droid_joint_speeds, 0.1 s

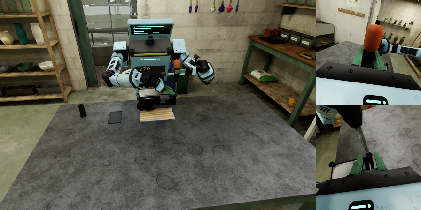R joints 106 15 -69 82 -78 55 -33, 559 114 991, 1 83 -56, 100 -1 0, 35. L joints 80 39 -25 103 -66 52 -37, 561 127 1145, 26 -96 0, -96 -26 -1, 29. Torso joints 374. Base. Camera 1647 -105 1593, -84 9 -54, 11 99 0

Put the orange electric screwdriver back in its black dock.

[0.05, 0.08, 0.06, 0.04, 0.06, 0.09, 0.00, 0.68, 0.00, 0.00, 0.00, 0.00, 0.00, 0.00, 0.00, 1.00, 0.000, 0.000, 0.000, 0.00]
